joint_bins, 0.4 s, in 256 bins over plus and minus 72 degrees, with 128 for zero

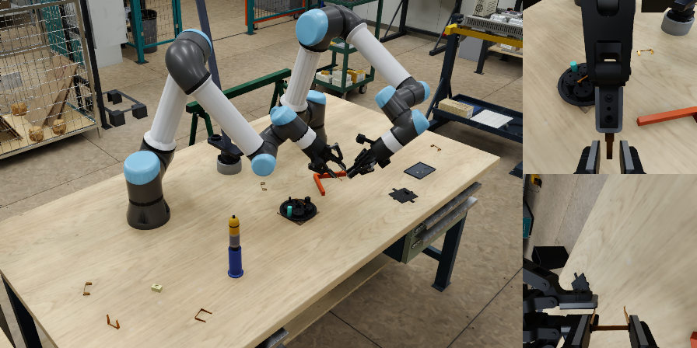R joints 41 22 119 185 88 88, 453 112 151, 49 49 -72, -51 -50 -70, 35. L joints 1 19 101 85 59 -144, 495 154 144, -50 -50 -70, -71 71 0, 18. Camera 1393 -1133 1067, -62 59 -52, 69 73 0

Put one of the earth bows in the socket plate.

128 128 128 128 128 128 79 126 128 123 122 129 126 54
